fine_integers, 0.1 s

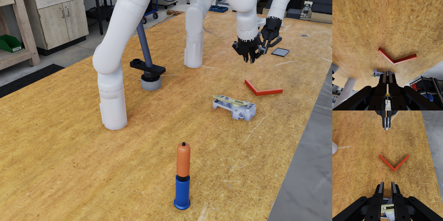R 431 106 208, 0 50 -87, 100 0 0, 16. L 427 344 163, 0 -57 -82, 99 14 -9, 3. Camera 752 -1003 692, -46 69 -56, 84 55 -1
43122,10645,20829,-19328,-19293,-5151,1641,42726,34442,16339,17292,20440,-6407,302

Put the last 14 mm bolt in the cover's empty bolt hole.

43120,10649,20838,-19332,-19291,-5152,1641,42951,29766,17185,17246,19494,-6912,19
